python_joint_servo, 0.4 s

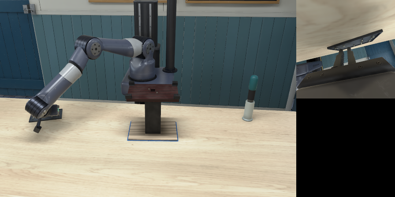R joints 33 83 35 -38 104 -42, 420 -391 29, -80 -20 -56, 24 -97 0, 14. Torso joints 466. Base. Camera 1507 201 649, -90 -10 -43, -11 99 -1
arm.servo_j([0.570, 1.442, 0.610, -0.661, 1.817, -0.725])
arm.gripper.move(0.014)
torso.move(0.466)
base.move(0.000, 0.000, 0.000)

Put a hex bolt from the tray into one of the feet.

arm.servo_j([0.571, 1.463, 0.599, -0.660, 1.810, -0.720])
